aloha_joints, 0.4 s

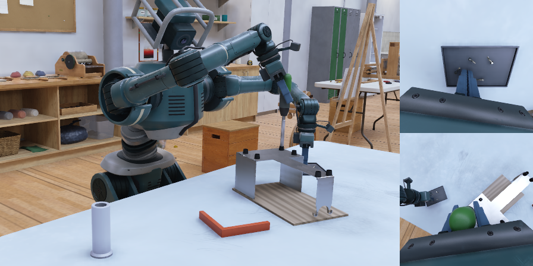R joints 109 7 -75 91 -92 89 -129, 443 96 283, 38 27 -89, 58 -82 0, 32. L joints 99 76 -109 117 -93 79 -108, 379 352 15, 0 0 -100, 52 -85 0, 2. Torso joints 258. Base. Camera 1180 -1194 465, -63 75 -20, 76 65 2
[1.721, 1.334, -1.910, 2.034, -1.626, 1.381, -1.893, 0.02, 1.900, 0.117, -1.312, 1.582, -1.613, 1.551, -2.250, 0.30, 0.258, 0.000, 0.000, 0.000]

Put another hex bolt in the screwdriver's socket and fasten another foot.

[1.720, 1.333, -1.911, 2.033, -1.627, 1.379, -1.893, 0.00, 1.901, 0.114, -1.314, 1.588, -1.617, 1.549, -2.242, 0.00, 0.258, 0.000, 0.000, 0.000]
